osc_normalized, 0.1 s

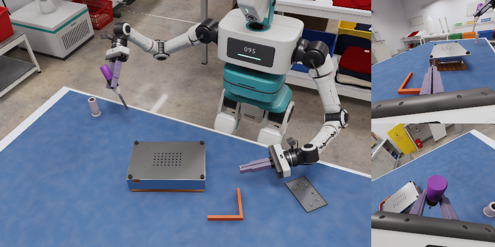R 469 -503 268, 76 21 -61, -16 -86 -49, 36. L 517 139 108, 56 -81 -20, -82 -57 0, 2. Base. Camera 1268 360 1111, -61 -38 -70, -49 87 -5

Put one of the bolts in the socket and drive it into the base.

[0.012, 0.162, 0.008, 0.037, -0.034, 0.079, 0.99, 0.000, 0.000, 0.000, 0.000, 0.000, 0.000, 1.00, 0.000, 0.000, 0.000]
